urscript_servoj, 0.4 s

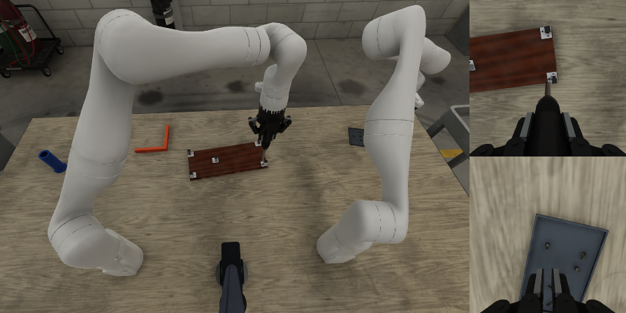R joints -8 55 49 83 -43 63 -26, 518 -634 69, -2 0 -100, -100 1 2, 8. L joints 46 41 -19 67 13 73 -63, 384 -137 208, 0 0 -100, 0 -100 0, 28. Camera -90 -4 813, 55 -3 -84, -5 -100 0
servoj([-0.1390, 0.9542, 0.8550, 1.4412, -0.7496, 1.1080, -0.4469]) # right
rq_move(231) # right
servoj([0.8001, 0.7182, -0.3254, 1.1720, 0.2232, 1.2827, -1.1076]) # left
rq_move(171) # left

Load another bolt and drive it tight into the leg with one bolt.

servoj([-0.1559, 0.9896, 0.8386, 1.4600, -0.7955, 1.0489, -0.4672]) # right
rq_move(228) # right
servoj([0.8004, 0.7181, -0.3255, 1.1695, 0.2230, 1.2858, -1.1072]) # left
rq_move(255) # left
